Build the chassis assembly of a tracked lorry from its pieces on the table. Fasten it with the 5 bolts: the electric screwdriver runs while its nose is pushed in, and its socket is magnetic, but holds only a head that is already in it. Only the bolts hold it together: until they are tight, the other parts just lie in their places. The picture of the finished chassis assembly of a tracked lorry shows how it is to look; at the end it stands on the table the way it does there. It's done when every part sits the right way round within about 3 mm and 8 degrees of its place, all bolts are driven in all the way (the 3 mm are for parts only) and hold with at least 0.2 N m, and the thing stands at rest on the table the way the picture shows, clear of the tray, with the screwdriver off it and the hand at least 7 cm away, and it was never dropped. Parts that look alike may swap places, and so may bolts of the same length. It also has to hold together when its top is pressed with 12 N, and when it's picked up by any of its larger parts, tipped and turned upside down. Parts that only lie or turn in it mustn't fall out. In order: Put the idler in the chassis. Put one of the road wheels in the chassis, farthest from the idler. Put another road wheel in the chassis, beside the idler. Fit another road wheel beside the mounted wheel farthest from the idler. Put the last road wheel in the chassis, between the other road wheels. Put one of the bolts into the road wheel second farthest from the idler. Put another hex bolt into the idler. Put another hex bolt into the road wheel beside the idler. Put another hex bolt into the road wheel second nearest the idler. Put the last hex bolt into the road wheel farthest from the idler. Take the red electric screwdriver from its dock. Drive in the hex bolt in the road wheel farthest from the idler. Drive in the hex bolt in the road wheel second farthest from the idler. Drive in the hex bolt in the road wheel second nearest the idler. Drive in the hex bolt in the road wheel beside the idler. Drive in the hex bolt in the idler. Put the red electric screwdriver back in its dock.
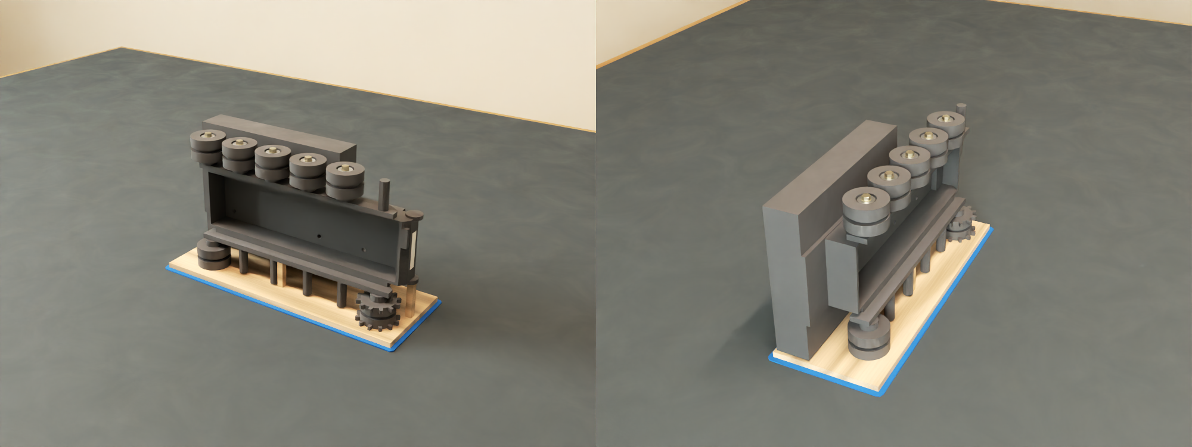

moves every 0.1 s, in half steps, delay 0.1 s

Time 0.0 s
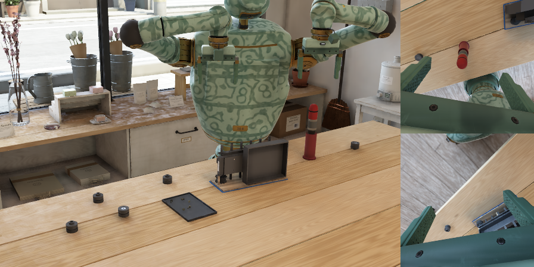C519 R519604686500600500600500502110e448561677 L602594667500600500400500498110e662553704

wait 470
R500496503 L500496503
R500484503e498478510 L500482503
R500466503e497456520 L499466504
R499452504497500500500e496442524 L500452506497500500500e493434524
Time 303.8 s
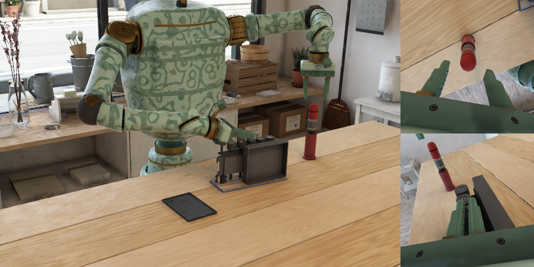C519 R546633632590528533534502406006e424607612 L603615678500600501401500511056e613553749

R496500504
R497500506
hold
R500500506
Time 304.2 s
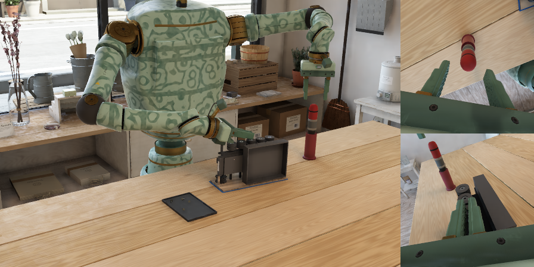C519 R545633633590528533534501406006e424607612 L603615678500600501401500511056e613553749

R501500504
R503500503
R504500504
R504498504
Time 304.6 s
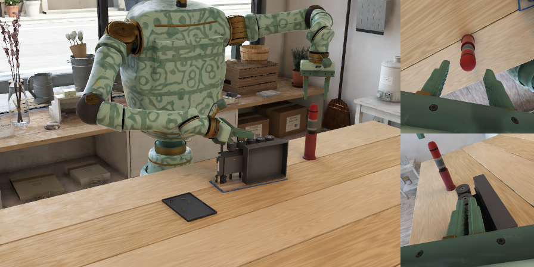C519 R546633633590528532533502406006e424607612 L603615678500600501401500511056e613553749

R504498501
hold
R499500499500502500500
R499502499500504500500
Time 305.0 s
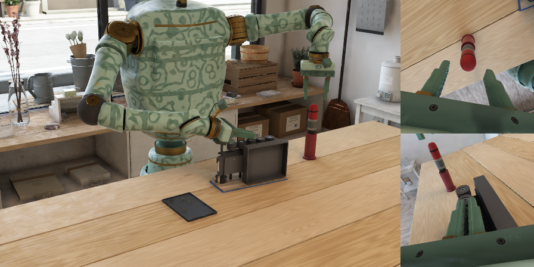C519 R546633633591527532533502406006e425607612 L603615678500600501401500511056e613553749

hold
R499502501500502500500
R499502501
R500502500
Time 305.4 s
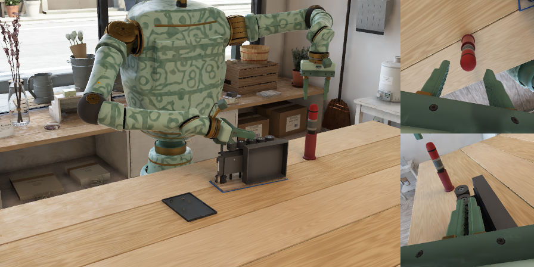C519 R546633633591528531532501405006e425606611 L603615678500600501401500511056e613553749

hold
R500500497
hold
R503500497
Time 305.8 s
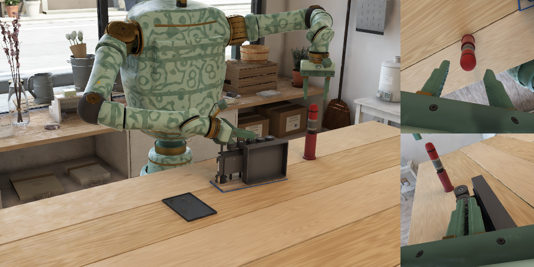C519 R547633632591528530531502405006e425606611 L603615678500600501401500511056e613553749

R501500499
R497500500
R497502500
hold
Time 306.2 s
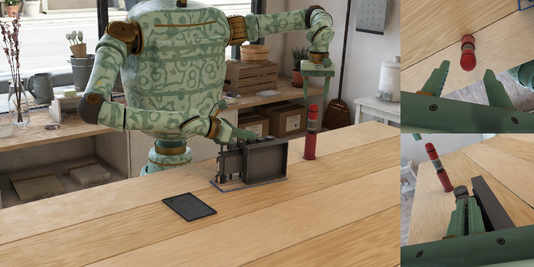C519 R547633632591528531531502405006e425606612 L603615678500600501401500511056e613553749

hold
R499502501
R499502499
R497500497
R497500494
hold
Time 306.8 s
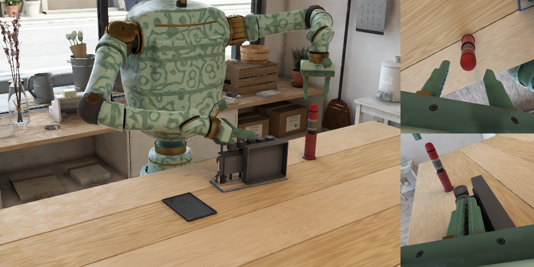C519 R547633632591528531532502405006e425606612 L603615678500600501401500511056e613553749

R496502493
R496502493
R496502496
hold
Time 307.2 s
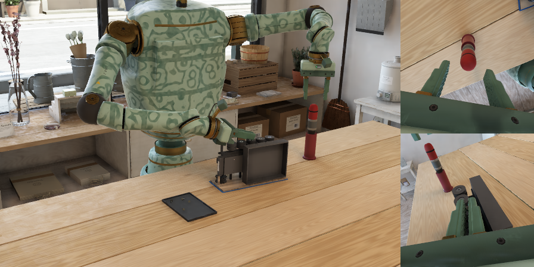C519 R546633631591528530531502405006e424607612 L603615678500600501401500511056e613553749

R497500500
R499500501
hold
R500500503
hold
R499500504
R497500503
